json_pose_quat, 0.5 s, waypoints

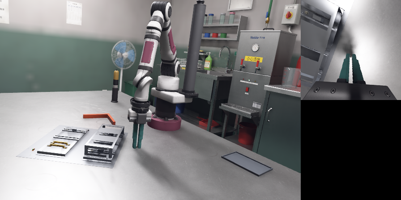R 265 177 12, 0 -1 -100, -95 32 0, 7. Camera 711 862 376, -57 -79 -22, -82 56 10
{"arm": {"position": [0.265, 0.177, 0.012], "rotation": [0.002, 0.584, -0.812, 0.001], "gripper": 0.007}}

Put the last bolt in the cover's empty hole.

{"arm": {"position": [0.266, 0.177, 0.014], "gripper": 0.004}}
